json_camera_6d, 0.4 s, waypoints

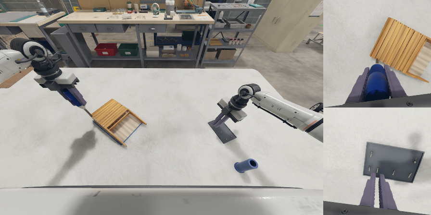R 325 102 647, -18 66 73, 39 73 -56, 9. L -419 -24 547, 0 61 79, 100 1 0, 37. Base. Head 0 52. Camera 611, 0 -62 -79
{"right": {"position": [0.325, 0.102, 0.647], "rotation": [0.902, -0.186, 0.389, 0.392, 0.727, -0.563], "gripper": 0.009}, "left": {"position": [-0.419, -0.024, 0.547], "rotation": [0.007, -0.789, 0.615, 1.000, 0.007, -0.002], "gripper": 0.037}, "base": [0.000, 0.000, 0.000], "head": [0.002, 0.907]}

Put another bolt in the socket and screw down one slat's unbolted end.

{"right": {"position": [0.326, 0.115, 0.667], "rotation": [0.917, -0.190, 0.350, 0.370, 0.732, -0.572], "gripper": 0.010}, "left": {"position": [-0.420, -0.023, 0.549], "rotation": [0.009, -0.788, 0.615, 1.000, 0.008, -0.004], "gripper": 0.000}, "base": [0.000, 0.000, 0.000], "head": [0.003, 0.909]}
